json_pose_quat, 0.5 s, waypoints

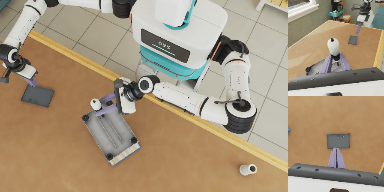R 475 -500 124, 5 1 -100, 7 -100 0, 2. L 457 -121 268, 50 -60 -62, -77 -64 0, 29. Base. Camera 624 176 1220, -30 -16 -94, -49 87 0
{"right": {"position": [0.475, -0.500, 0.124], "rotation": [0.002, -0.999, -0.036, -0.025], "gripper": 0.002}, "left": {"position": [0.457, -0.121, 0.268], "rotation": [0.183, 0.815, -0.384, 0.394], "gripper": 0.029}, "base": [0.000, 0.000, 0.000]}

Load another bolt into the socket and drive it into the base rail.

{"right": {"position": [0.457, -0.444, 0.167], "rotation": [0.105, -0.885, -0.404, -0.206], "gripper": 0.000}, "left": {"position": [0.455, -0.121, 0.262], "rotation": [0.182, 0.817, -0.384, 0.389], "gripper": 0.000}}
